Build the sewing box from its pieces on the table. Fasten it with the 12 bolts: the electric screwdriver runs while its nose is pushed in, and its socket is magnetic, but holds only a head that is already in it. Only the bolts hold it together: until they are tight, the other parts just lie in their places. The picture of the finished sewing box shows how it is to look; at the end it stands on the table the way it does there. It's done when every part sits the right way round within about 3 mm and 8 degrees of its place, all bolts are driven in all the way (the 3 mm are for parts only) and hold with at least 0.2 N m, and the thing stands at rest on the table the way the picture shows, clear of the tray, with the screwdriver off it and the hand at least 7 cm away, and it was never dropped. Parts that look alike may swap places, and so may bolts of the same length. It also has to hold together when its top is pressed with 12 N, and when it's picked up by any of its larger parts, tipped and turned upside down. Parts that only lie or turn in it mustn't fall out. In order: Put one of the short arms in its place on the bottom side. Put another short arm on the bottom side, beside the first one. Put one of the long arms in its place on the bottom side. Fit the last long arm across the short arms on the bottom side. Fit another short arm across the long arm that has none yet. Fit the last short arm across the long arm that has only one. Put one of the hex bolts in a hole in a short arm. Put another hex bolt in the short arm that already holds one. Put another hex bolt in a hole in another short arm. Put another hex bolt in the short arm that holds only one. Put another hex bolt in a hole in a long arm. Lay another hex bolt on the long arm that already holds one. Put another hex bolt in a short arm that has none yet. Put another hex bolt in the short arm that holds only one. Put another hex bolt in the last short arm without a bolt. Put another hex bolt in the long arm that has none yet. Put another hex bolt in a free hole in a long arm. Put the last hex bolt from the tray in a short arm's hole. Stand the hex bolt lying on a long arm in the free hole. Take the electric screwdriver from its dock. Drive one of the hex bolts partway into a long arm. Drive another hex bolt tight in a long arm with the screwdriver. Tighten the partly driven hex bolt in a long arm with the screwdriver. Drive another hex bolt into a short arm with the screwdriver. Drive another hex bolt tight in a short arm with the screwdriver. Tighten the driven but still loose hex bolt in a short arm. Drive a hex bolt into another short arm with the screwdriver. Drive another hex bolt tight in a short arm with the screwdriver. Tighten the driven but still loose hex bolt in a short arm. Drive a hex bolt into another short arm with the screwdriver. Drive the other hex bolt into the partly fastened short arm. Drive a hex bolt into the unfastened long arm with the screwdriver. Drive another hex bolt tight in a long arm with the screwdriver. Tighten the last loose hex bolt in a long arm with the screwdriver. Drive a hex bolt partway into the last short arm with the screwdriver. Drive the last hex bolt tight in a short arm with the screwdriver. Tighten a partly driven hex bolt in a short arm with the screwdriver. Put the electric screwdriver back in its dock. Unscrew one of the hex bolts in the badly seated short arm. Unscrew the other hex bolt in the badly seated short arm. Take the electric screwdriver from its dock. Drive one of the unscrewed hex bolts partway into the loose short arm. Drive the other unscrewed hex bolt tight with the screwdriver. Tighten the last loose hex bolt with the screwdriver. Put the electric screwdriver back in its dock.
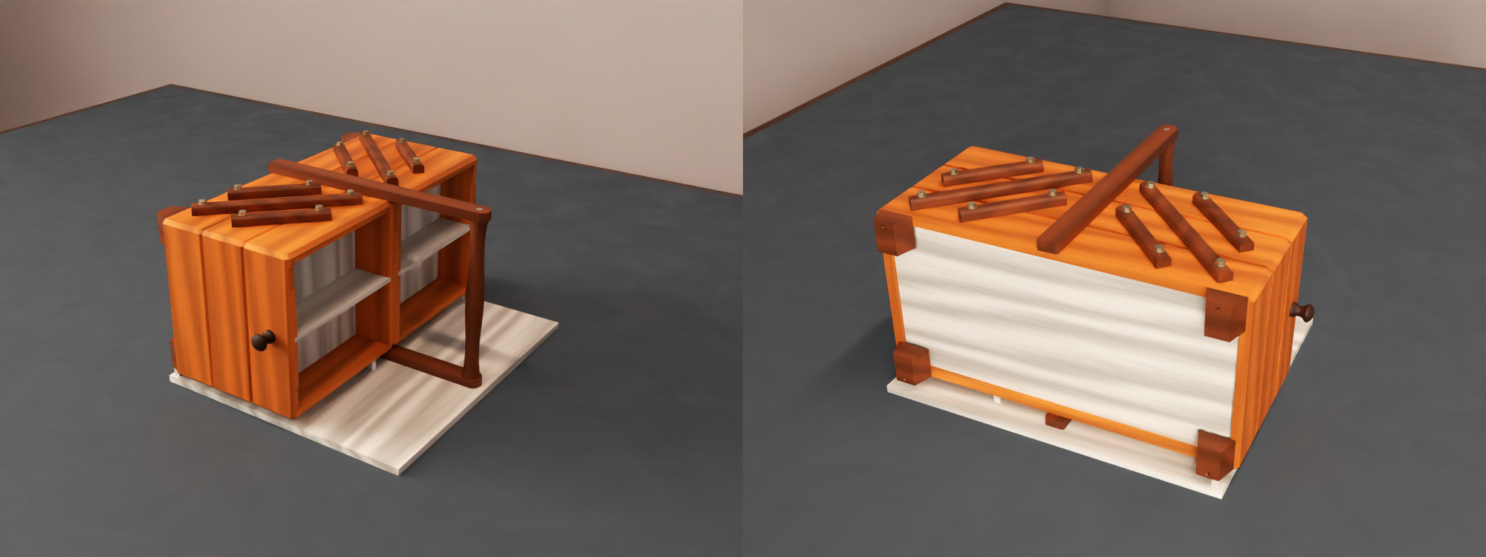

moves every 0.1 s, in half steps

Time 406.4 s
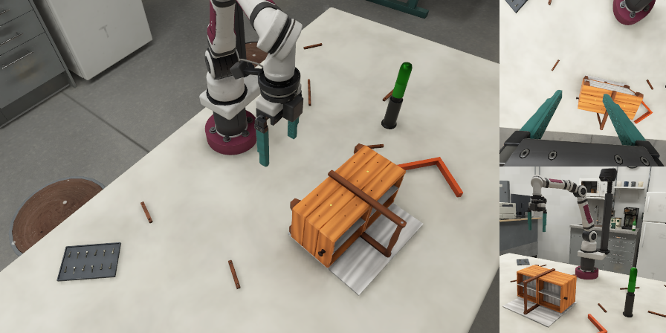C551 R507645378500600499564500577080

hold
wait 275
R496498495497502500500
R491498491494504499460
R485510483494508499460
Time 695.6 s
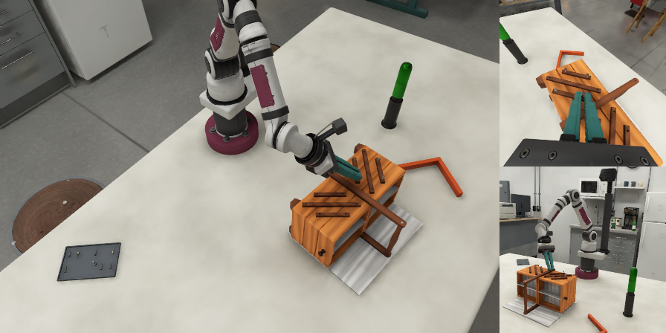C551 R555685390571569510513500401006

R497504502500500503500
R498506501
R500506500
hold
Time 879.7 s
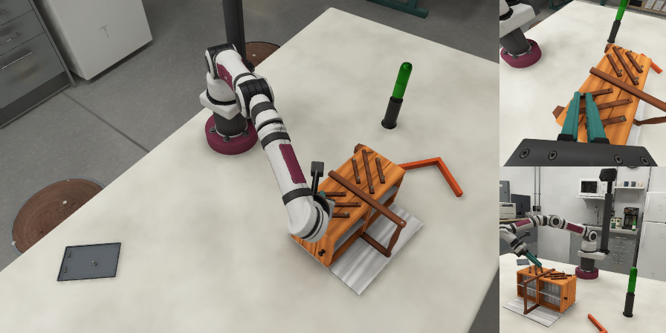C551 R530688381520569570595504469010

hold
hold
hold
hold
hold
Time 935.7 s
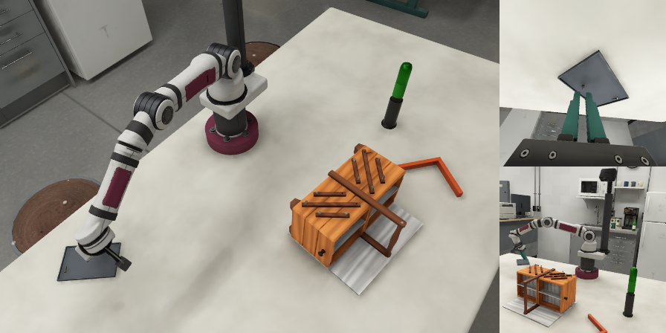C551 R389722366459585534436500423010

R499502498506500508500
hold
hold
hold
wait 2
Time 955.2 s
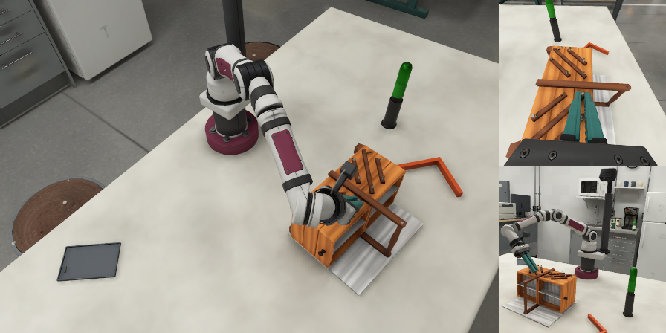C551 R552687373553570549566503425006

R499500498500500497500
R496500498504500495500
hold
hold
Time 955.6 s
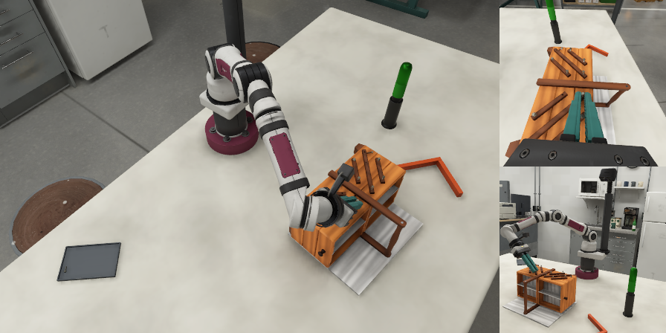C551 R551687373554568550566502425006

hold
hold
hold
hold
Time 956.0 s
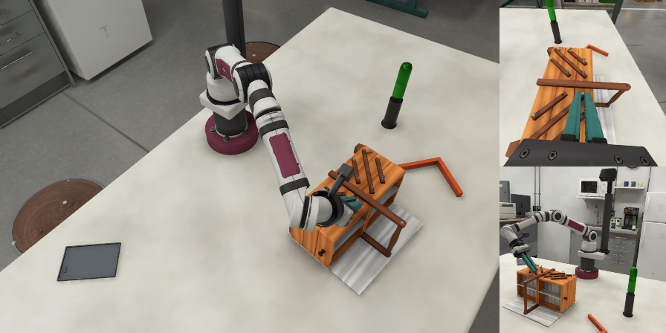C551 R551687373554568550566502425006

hold
hold
hold
hold
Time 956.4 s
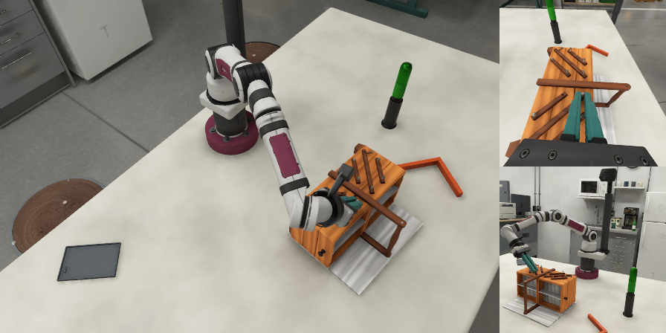C551 R551687373554568550566502425006

hold
hold
hold
hold
R501500502
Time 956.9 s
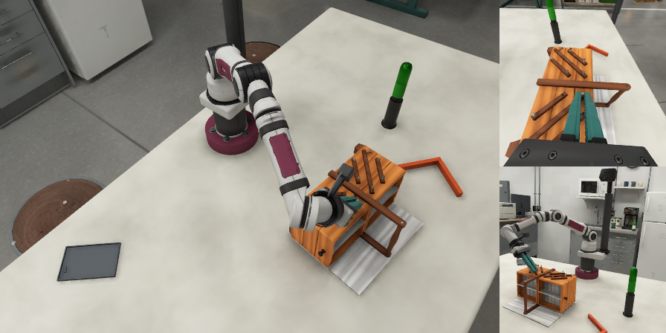C551 R551687373554568550566502425006

R501502502500500497500
hold
R500500500
hold
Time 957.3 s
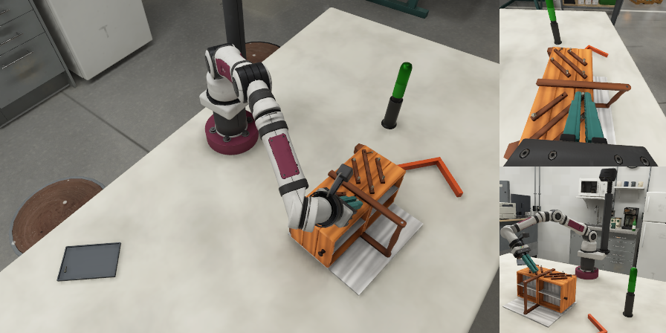C551 R551687373555567550566502425006

hold
hold
hold
hold
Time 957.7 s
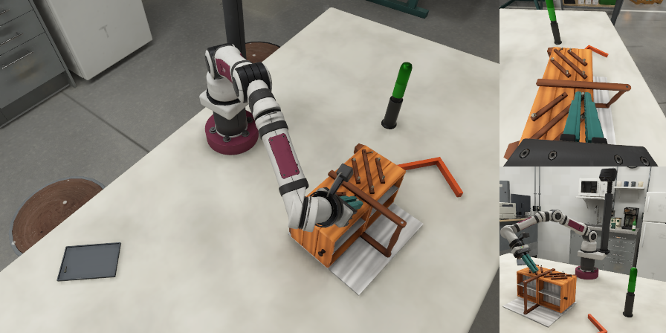C551 R551687373555567550566502425006

hold
hold
hold
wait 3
R500500500500500500504
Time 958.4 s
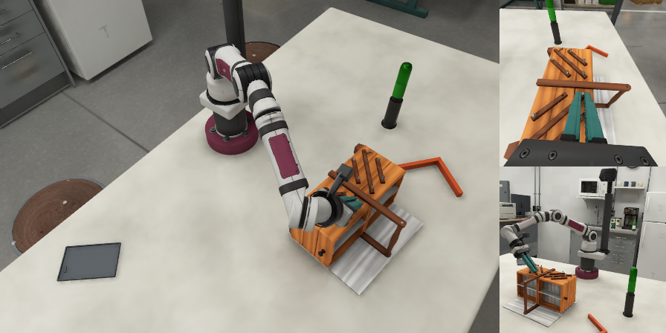C551 R551687373555567550566502425006

hold
hold
hold
hold
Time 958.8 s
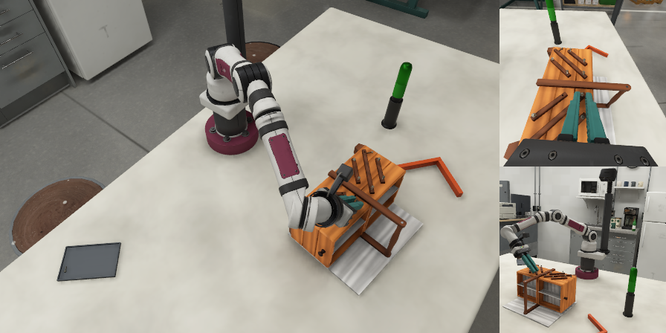C551 R551687373555567550566502425010

hold
hold
hold
hold
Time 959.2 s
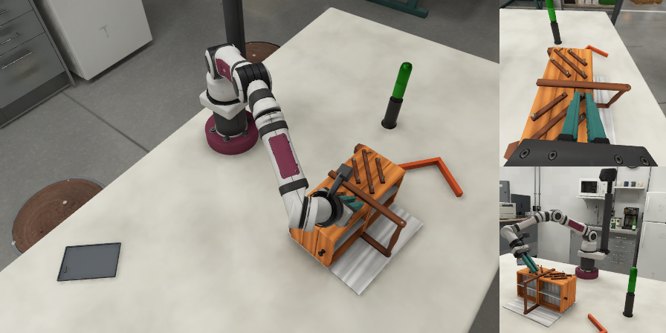C551 R551687373555567550566502425010

hold
hold
hold
hold
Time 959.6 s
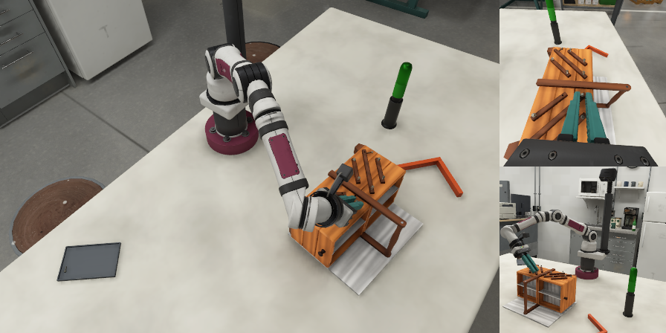C551 R551687373555567550566502425010

hold
hold
hold
hold
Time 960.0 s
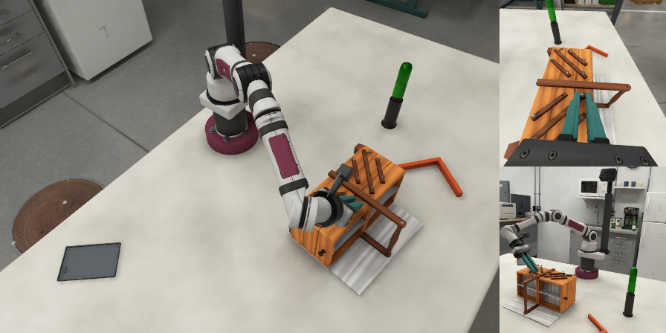C551 R551687373555567550566502425010

hold
hold
hold
hold
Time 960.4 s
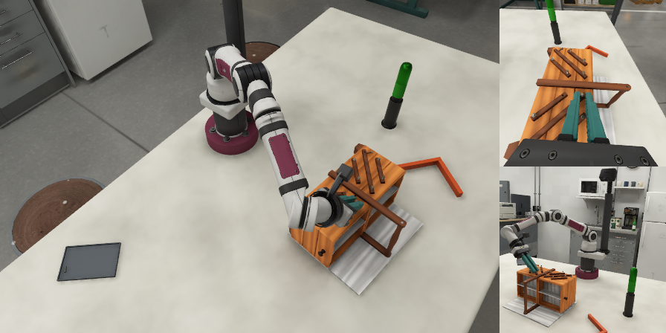C551 R551687373555567550566502425010

hold
hold
hold
hold
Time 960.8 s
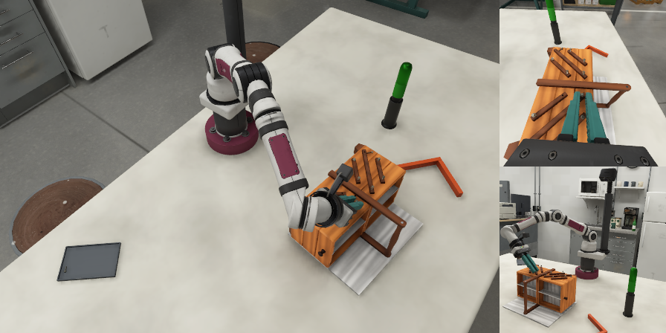C551 R551687373555567550566502425010

hold
hold
hold
hold
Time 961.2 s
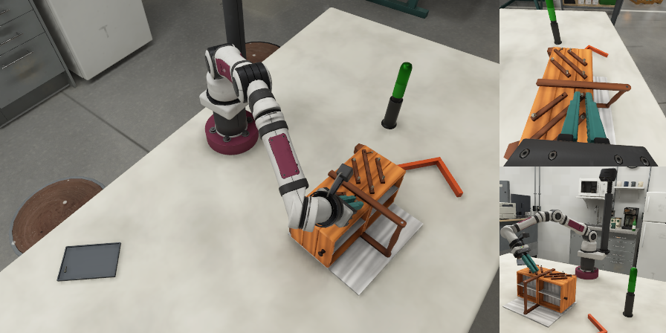C551 R551687373555567550566502425010

hold
hold
hold
hold
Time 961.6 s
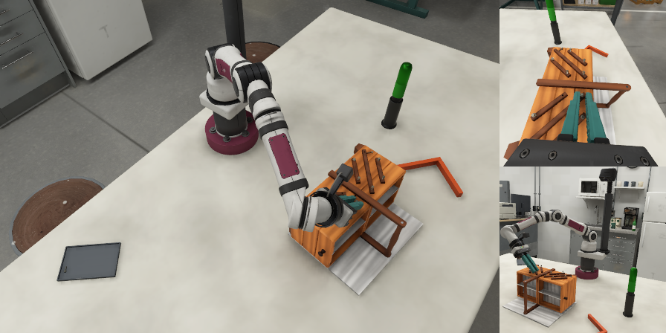C551 R551687373555567550566502425010

hold
hold
hold
hold
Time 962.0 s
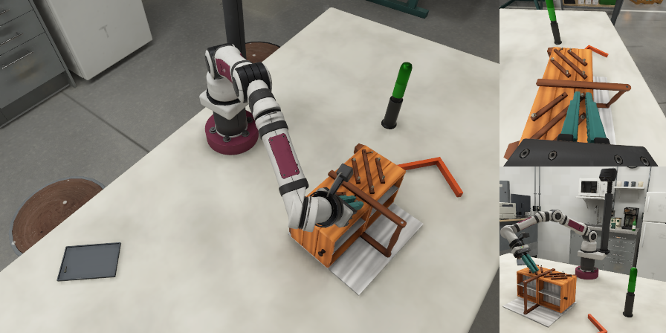C551 R551687373555567550566502425010

hold
hold
hold
hold
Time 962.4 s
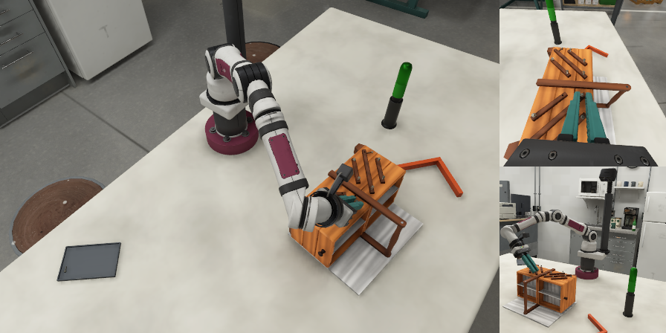C551 R551687373555567550566502425010

hold
hold
hold
hold
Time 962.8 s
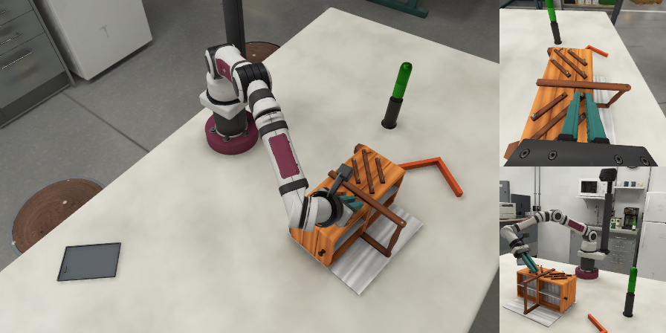C551 R551687373555567550566502425010

hold
hold
hold
hold
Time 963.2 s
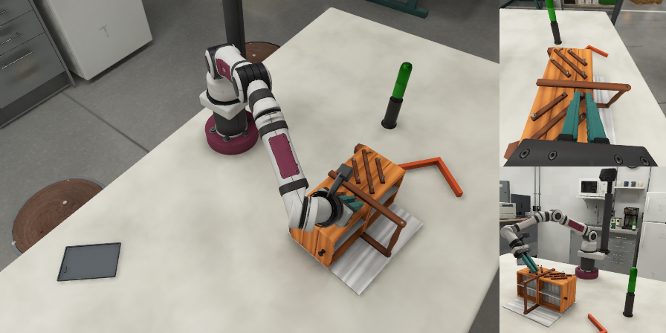C551 R551687373555567550566502425010

hold
hold
hold
hold
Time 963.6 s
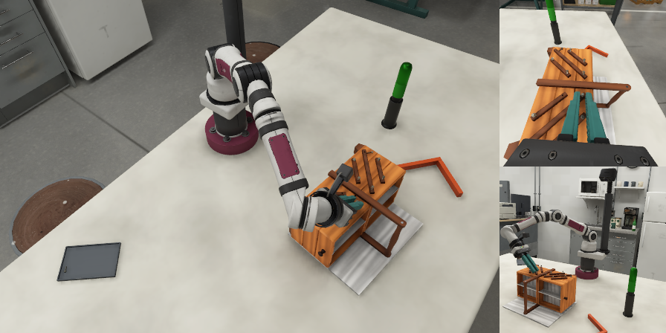C551 R551687373555567550566502425010

hold
hold
R500498500
R500494500
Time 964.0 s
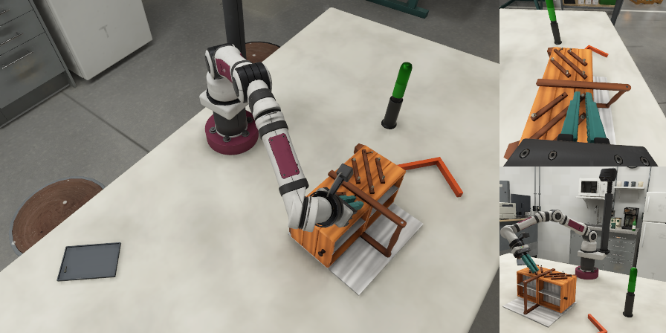C551 R551687373555567550566502425010

R500488500
R499482498
R493474490498504501500
R485470479495508504500
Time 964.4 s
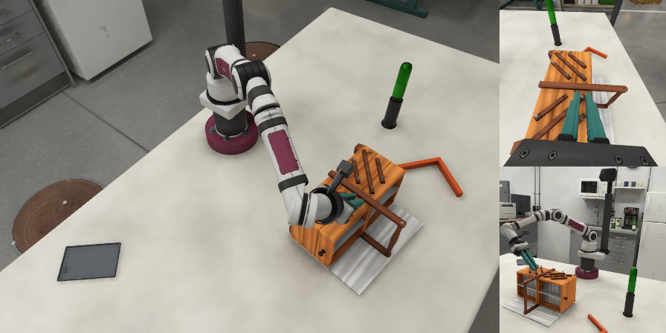C551 R551683372555568549565501424010

R468470466491516509500
R452474454491522511500
R436484442491526514500
R424498436492530516500
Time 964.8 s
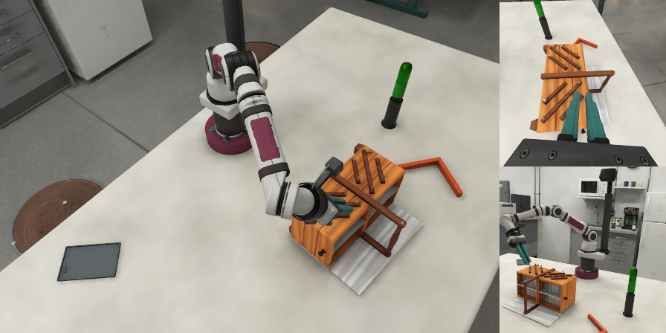C551 R541678362556575536553501415010

R414504436493534517500
R411506438496534518500
R411508441496534518500
R412512443497534517500
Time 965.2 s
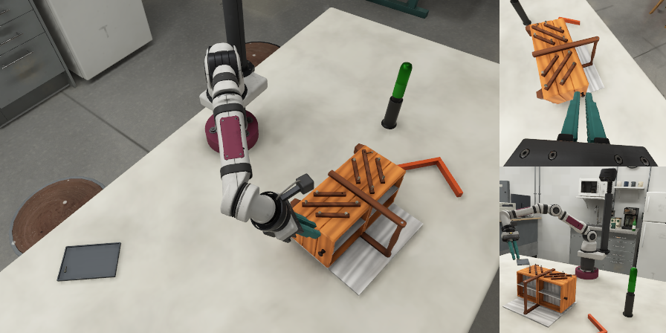C551 R522679349553582519530503405010

R409514445497534517500
R404520446497536517500
R400522451498536514500
R401520458498534514500
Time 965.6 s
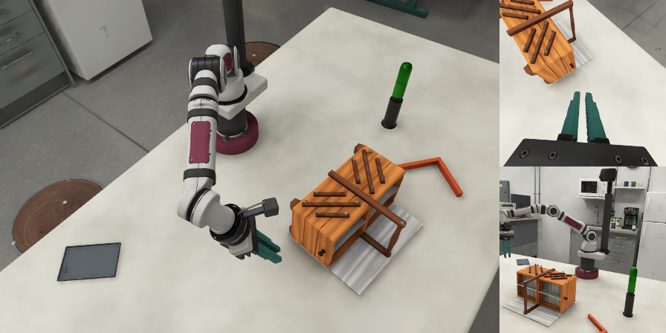C551 R502683338548588505504504400010

R400518464499534516500
R398518468501536514500
R395520475499536513500
R394520480499534513500
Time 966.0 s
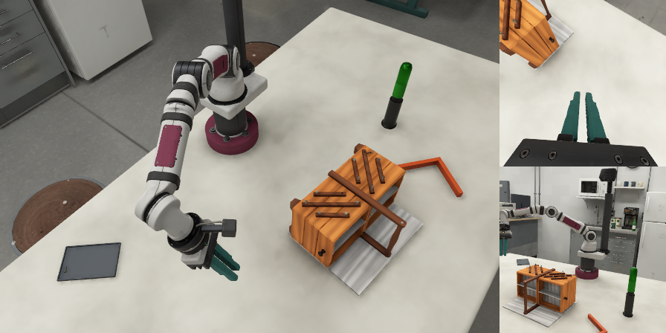C551 R480686331539592494478503402010

R392520487502534513500
R390522491501534512500
R393522496501534512500
R397522498501534512500
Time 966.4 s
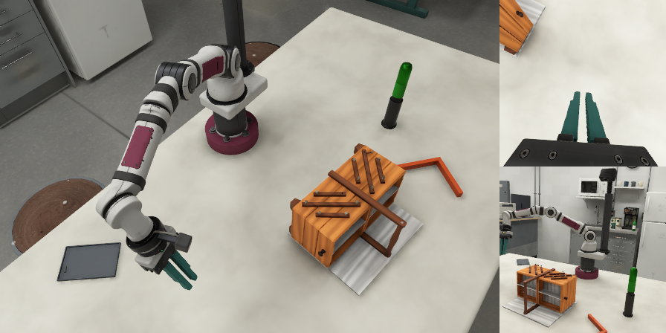C551 R460690329531594487457501410010

R398522502501534512500
R397524505501534512500
R396524506501534512500
R395522509500534510500
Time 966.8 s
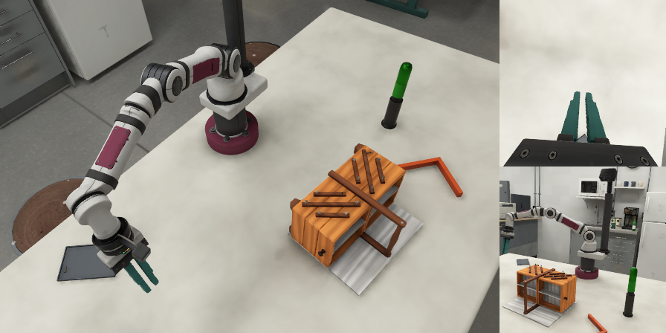C551 R435695329518597481434498425010

R397524518501532509500
R400528525501532509500
R398530527501532509500
R397532525501532509500
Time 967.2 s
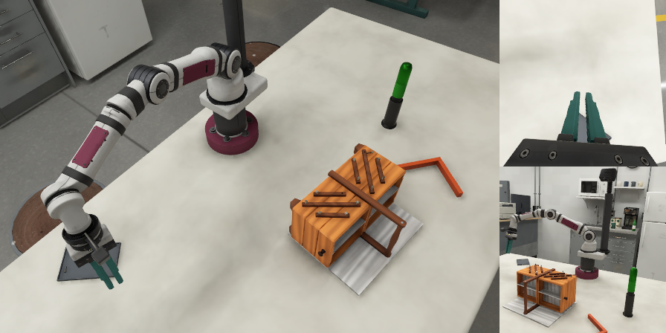C551 R413701334508597479418494443010

R398532527501532509500
R400530533501532509500
R404532537501532509500
R406536541501530509500
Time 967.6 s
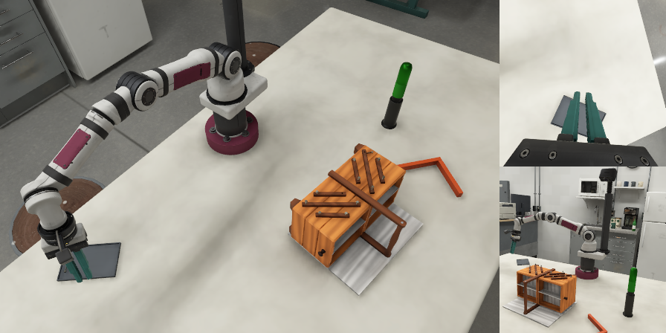C551 R392707341498598479407490463010

R410538543500528507500
R416540544502528506500
R430542536502524506500
R448546527501516504500
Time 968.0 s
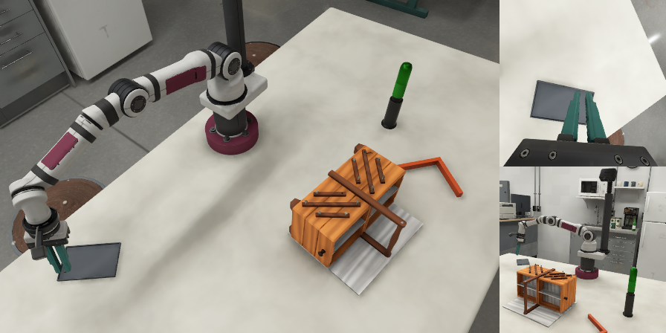C551 R374716350491598481402487482010

R470540519501510504500
R485528511501506502500
R495514506
hold
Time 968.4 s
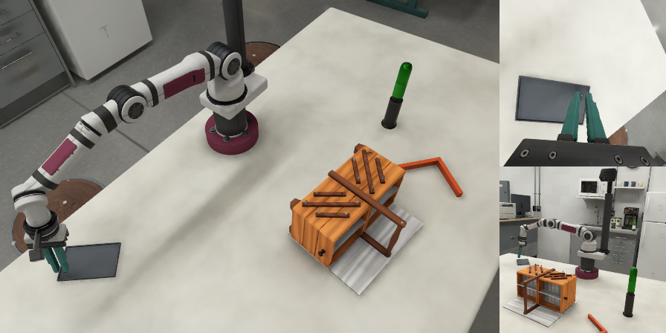C551 R370722353489598482402486487010

R500500500
hold
hold
hold
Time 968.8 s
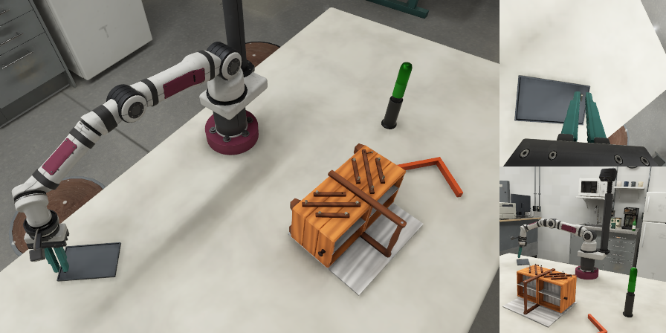C551 R370722353489598482402486487010

hold
hold
hold
hold
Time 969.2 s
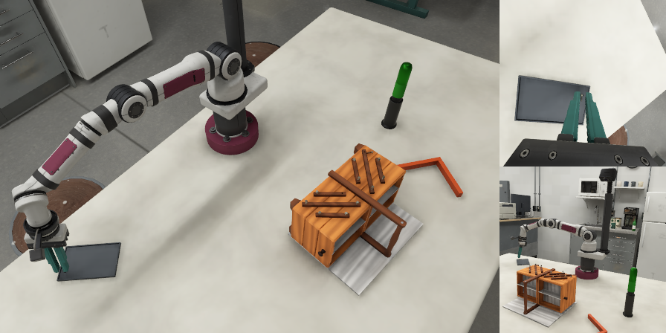C551 R370722353489598482402486487010

hold
hold
hold
hold
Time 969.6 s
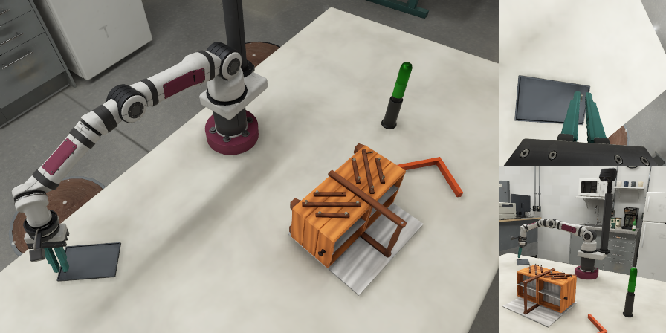C551 R370722353489598482402486487010

hold
hold
hold
hold
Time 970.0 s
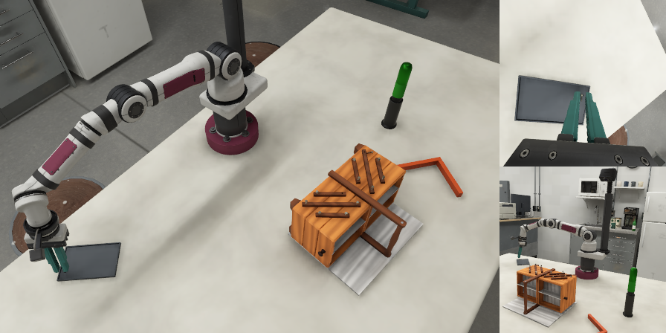C551 R370722353489598482402486487010

hold
hold
hold
hold
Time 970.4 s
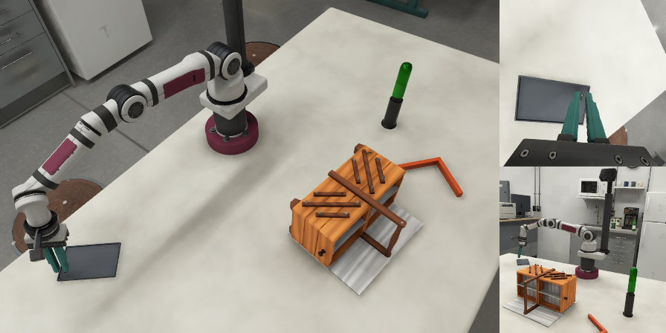C551 R370722353489598482402486487010

hold
hold
hold
R499506498
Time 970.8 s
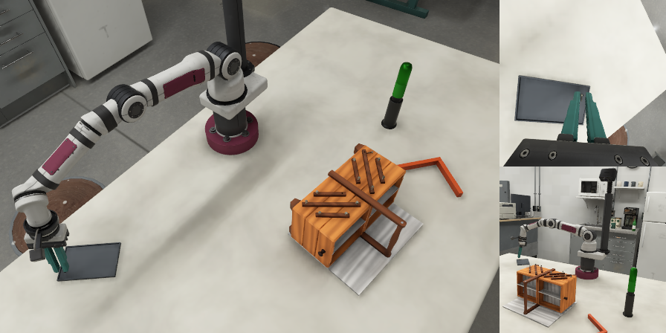C551 R370722353489598482402486487010

R499512498
R500520500
R500524500
R499522498
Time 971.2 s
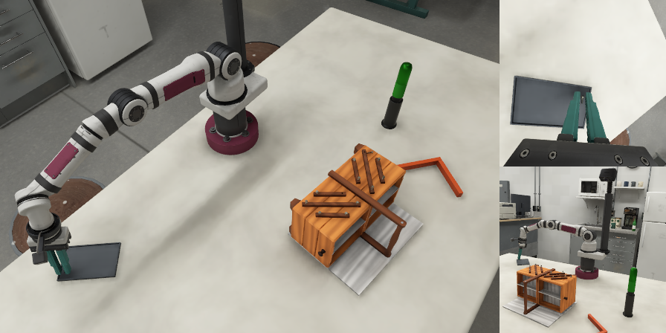C551 R370726353489598482402486487010

R499514498
hold
R500502500
R500502500500502500496
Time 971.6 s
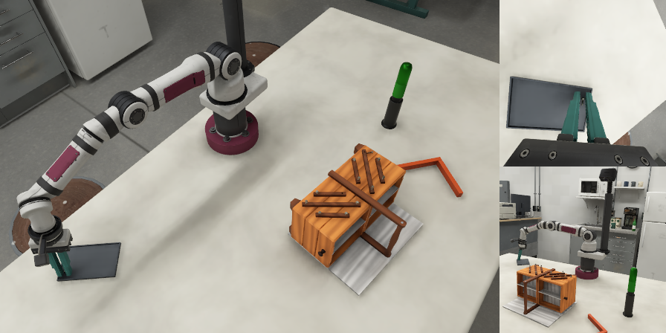C551 R370727352489598482402486487010

hold
hold
R500502500500500500497
hold
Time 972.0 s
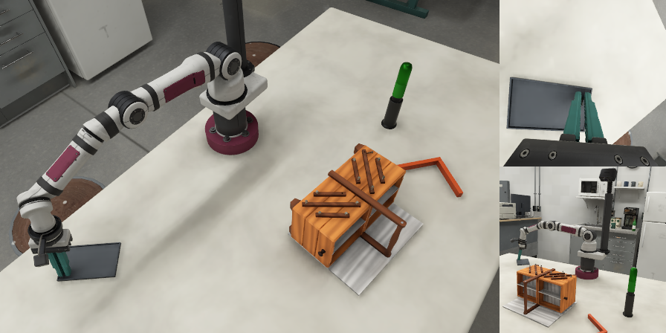C551 R370727352488598482402486488006

hold
R500502500500500500504
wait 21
R500500500
R501494502500498500500
R507484503500494500500
